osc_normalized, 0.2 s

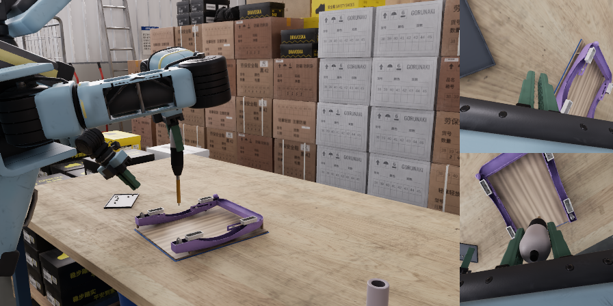R 477 -126 276, 20 -7 -98, -37 -93 -1, 35. L 510 168 93, 54 -32 -77, 19 -85 49, 8. Base. Camera -234 -1089 514, 67 71 -22, 72 -69 -2

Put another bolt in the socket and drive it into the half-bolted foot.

[-0.078, -0.244, -0.057, -0.001, 0.006, 0.135, 1.00, -0.018, 0.118, -0.051, -0.083, 0.241, 0.233, 0.84, 0.000, 0.000, 0.000]
